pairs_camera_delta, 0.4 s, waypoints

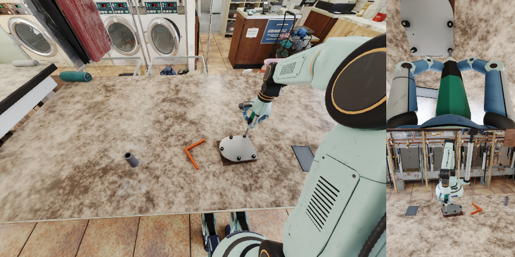R 289 -29 641, -3 64 77, 38 -71 60, 28, tips 0 -22 132, 20 10 132, -19 12 131. Base. Camera 638, 0 -62 -78

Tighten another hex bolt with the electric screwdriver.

position x=+1 y=-13 z=-17 rotation rx=-0.3 ry=-0.1 rz=+0.1 grip=-15 thumb thumb_x=+0 thumb_y=+18 thumb_z=-12 index index_x=-27 index_y=-14 index_z=-22 middle middle_x=+23 middle_y=-14 middle_z=-19 | base forward=+0 left=+0 turn_left=+0.0
